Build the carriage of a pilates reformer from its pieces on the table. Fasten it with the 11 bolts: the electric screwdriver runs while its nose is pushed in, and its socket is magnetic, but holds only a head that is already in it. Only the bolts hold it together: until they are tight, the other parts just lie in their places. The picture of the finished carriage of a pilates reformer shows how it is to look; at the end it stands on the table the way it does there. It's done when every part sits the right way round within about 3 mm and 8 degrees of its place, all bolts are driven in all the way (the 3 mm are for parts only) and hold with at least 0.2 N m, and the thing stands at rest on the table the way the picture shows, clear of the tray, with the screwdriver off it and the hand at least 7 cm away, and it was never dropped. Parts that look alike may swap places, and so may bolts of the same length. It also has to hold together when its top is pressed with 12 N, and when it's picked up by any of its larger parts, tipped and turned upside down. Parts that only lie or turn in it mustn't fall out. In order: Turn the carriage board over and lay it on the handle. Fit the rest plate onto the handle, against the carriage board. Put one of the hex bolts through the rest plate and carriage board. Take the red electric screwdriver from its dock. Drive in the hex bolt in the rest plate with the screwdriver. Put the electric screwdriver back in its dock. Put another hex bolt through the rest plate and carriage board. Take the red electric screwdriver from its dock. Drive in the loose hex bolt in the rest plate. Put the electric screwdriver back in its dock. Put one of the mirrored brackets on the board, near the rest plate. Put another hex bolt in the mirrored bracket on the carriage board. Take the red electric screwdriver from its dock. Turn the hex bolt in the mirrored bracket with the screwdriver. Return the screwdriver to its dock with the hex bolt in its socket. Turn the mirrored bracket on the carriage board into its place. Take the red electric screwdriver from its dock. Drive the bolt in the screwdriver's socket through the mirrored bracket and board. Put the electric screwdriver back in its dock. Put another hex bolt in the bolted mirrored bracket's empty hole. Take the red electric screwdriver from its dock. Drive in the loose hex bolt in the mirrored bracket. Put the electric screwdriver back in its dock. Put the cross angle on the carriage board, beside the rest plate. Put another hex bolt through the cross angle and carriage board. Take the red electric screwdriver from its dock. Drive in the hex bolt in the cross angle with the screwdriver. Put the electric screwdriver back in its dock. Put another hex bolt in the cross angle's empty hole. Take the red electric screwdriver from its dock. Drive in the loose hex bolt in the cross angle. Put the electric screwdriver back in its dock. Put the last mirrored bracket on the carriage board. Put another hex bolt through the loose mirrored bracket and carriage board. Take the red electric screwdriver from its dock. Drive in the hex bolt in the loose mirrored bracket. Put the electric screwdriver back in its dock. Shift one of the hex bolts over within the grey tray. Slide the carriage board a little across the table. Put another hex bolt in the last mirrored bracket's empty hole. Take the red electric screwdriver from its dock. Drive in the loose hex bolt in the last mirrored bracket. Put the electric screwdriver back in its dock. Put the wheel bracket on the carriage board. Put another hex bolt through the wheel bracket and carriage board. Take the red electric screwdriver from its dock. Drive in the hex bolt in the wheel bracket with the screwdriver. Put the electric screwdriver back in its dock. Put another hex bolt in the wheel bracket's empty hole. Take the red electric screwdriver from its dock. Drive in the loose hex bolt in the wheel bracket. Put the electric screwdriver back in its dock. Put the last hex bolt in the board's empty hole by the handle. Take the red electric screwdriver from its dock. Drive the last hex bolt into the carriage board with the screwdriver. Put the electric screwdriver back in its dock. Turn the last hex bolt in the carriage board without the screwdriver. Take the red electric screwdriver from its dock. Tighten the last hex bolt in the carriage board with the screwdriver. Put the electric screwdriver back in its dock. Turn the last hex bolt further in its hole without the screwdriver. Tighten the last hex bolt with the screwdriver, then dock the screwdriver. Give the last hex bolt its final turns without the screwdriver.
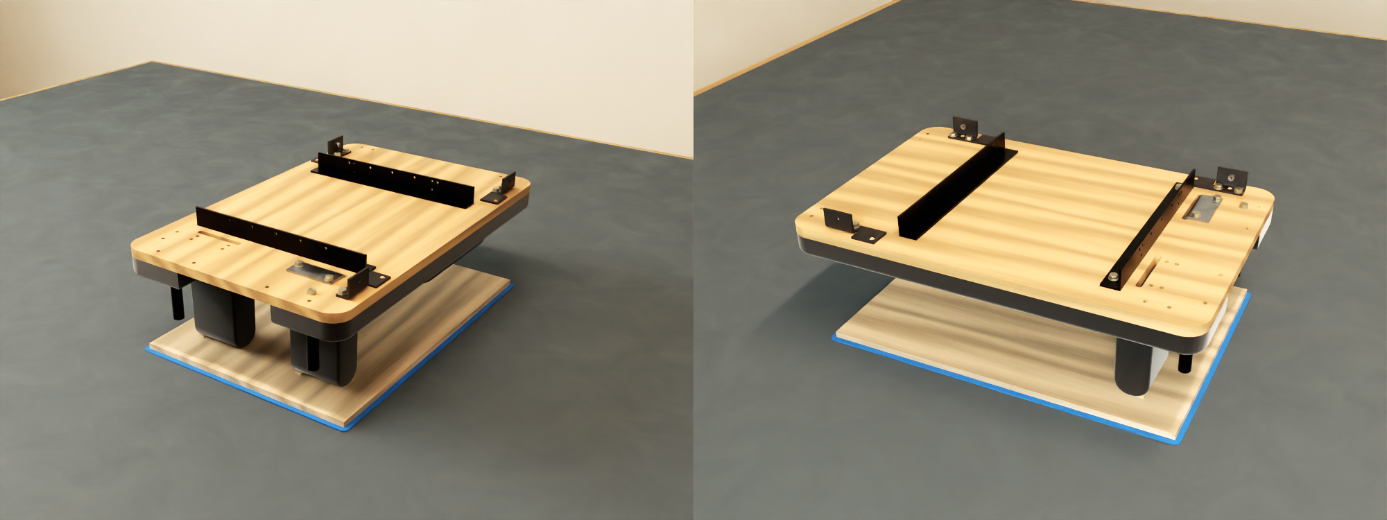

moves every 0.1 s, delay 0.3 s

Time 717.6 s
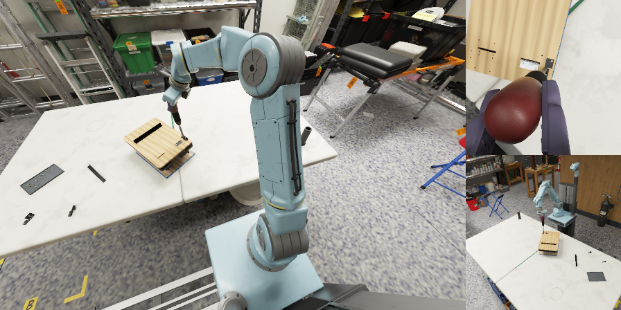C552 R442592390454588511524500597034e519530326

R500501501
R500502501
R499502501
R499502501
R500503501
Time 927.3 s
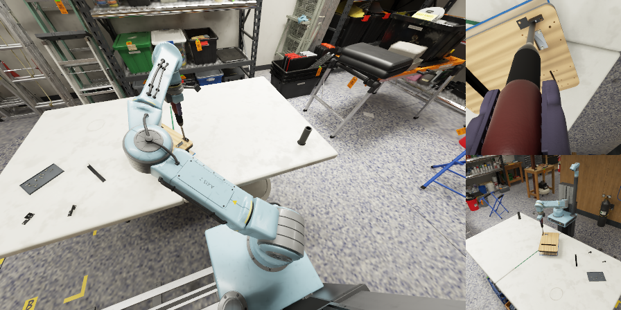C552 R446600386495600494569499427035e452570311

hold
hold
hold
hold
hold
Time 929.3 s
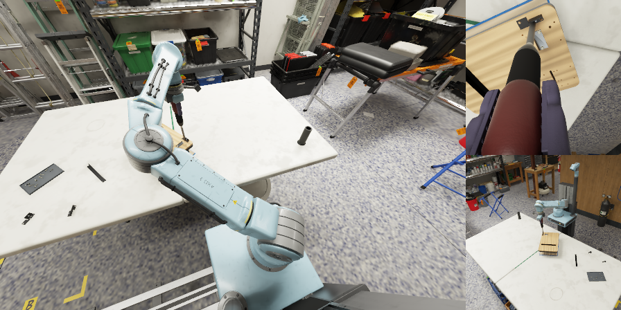C552 R446600386495600494569499427035e452570311

hold
hold
hold
hold
hold
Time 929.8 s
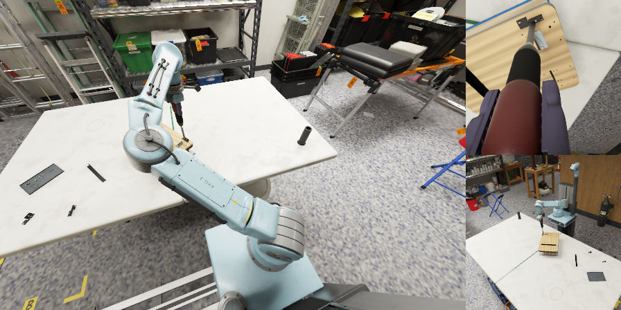C552 R446600386494600494569499427035e452570311

hold
hold
hold
hold
hold
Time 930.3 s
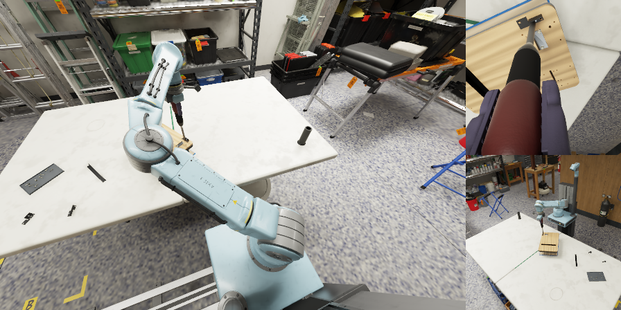C552 R446600386494600493569499427035e452570311

hold
hold
hold
hold
hold
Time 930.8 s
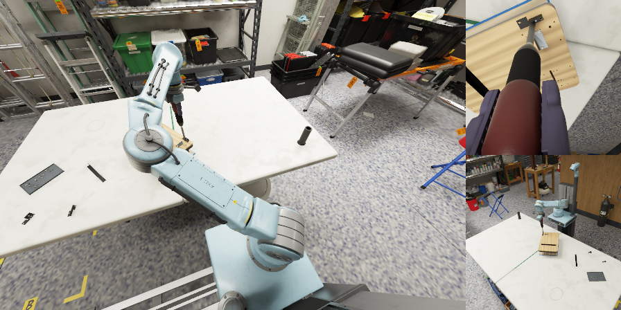C552 R446600386494600494569499427035e452570311

hold
hold
hold
hold
hold
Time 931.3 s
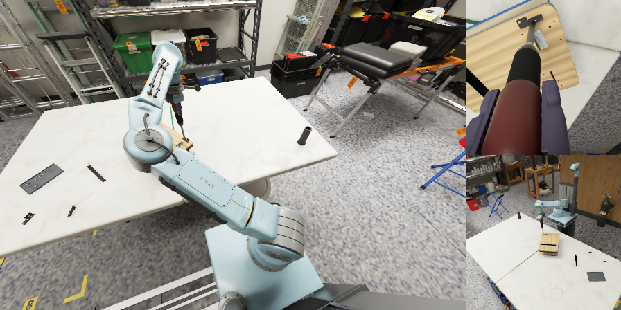C552 R446600386494600493569499427035e452570311

hold
hold
hold
hold
R501501501501497499500
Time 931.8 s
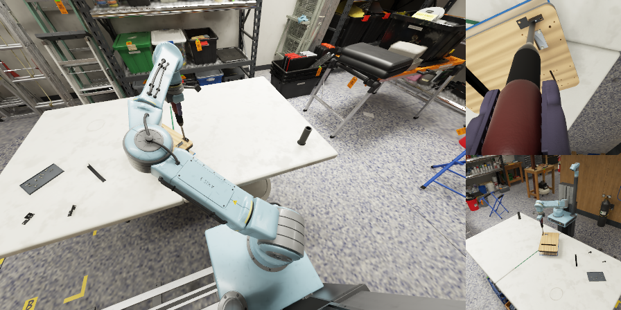C552 R446600386494600494569499427035e452570311

R503501503502478500500
R504502505503456501500
R504501507503445502500
R502501509503442502500e514481505
R500501509503443502500
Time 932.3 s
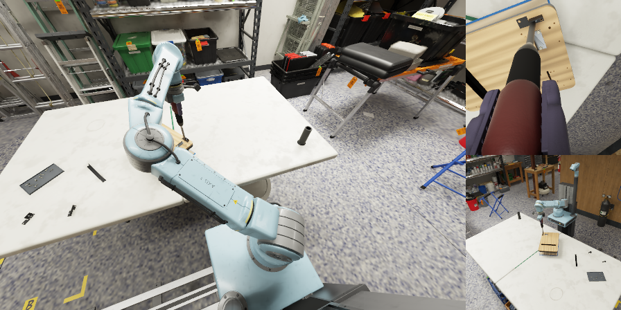C552 R447600387495600493578500437035e453568311

R499501509503443503500
R497500508503443504500
R495501507503443503500
R493500506504443504500
R493501504503446504500
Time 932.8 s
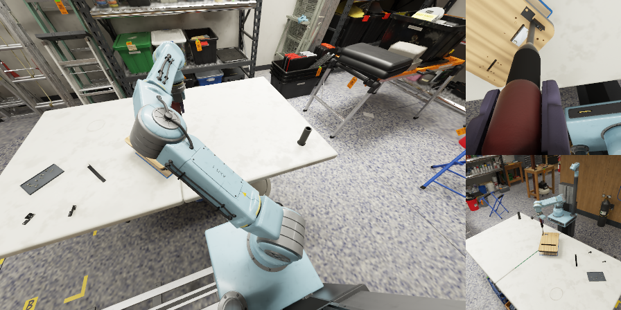C552 R447601391497600493592506539035e462557314

R494501502502466503500
R497500501501488502500
R498501500
hold
hold
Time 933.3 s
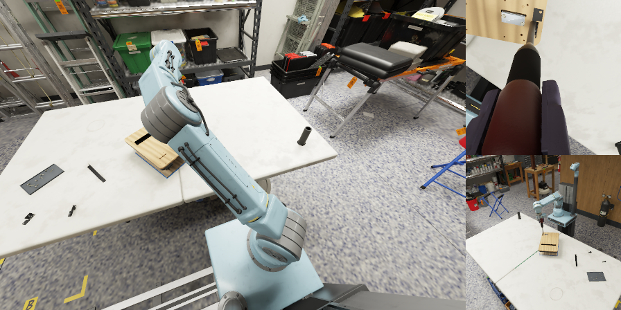C552 R444601393497600495522506597035e469551318

hold
hold
hold
hold
hold
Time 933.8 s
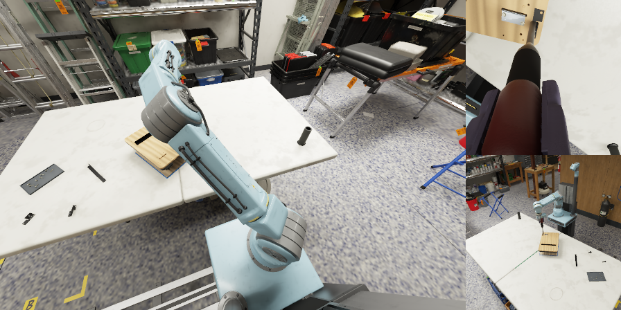C552 R444601393497600495519505598035e470551318

hold
hold
hold
hold
hold
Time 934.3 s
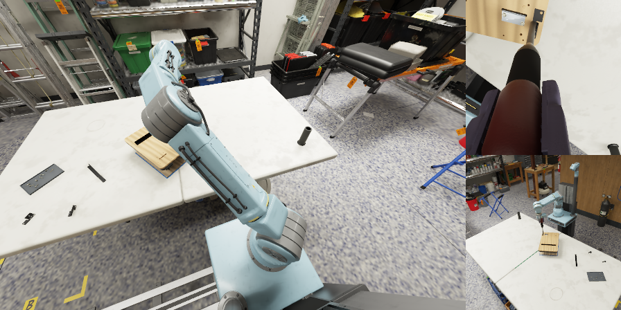C552 R444601393497600495519505598035e470551318

hold
hold
hold
hold
hold
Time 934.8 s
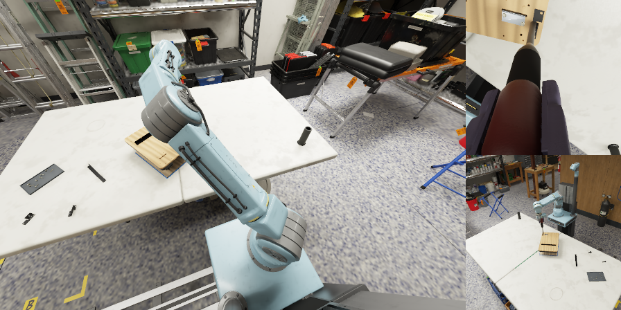C552 R444601393497600495519505598035e470551318

hold
hold
hold
hold
hold
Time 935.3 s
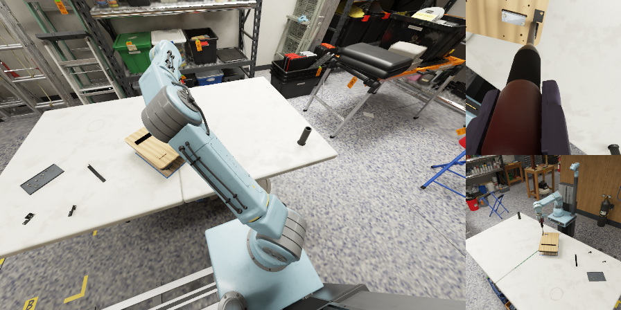C552 R444601393497600495520505598035e470551318

hold
hold
hold
hold
hold
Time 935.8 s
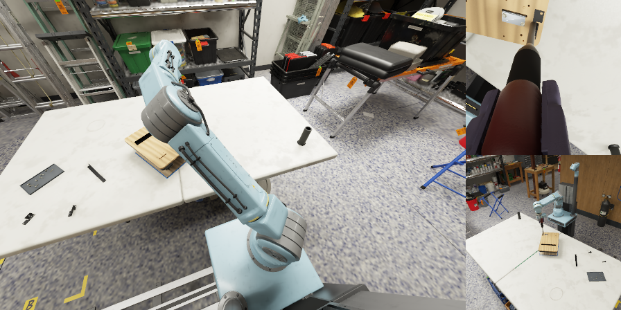C552 R444601393497600495520505598035e470551318

hold
hold
hold
hold
hold
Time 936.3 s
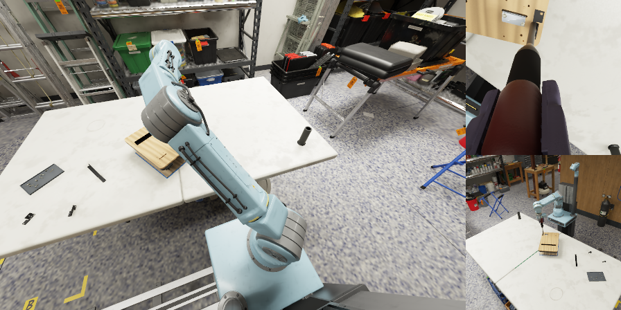C552 R444601393497600495520505598035e470551318

hold
hold
hold
hold
R500501500e506495502
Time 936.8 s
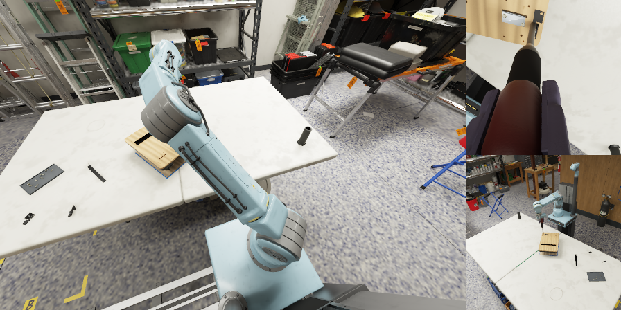C552 R444601393497600495520505598035e470551318

Re512491504
R500500500500500500500e514490505
R500501500e513491505
Re513492505
Re513493506
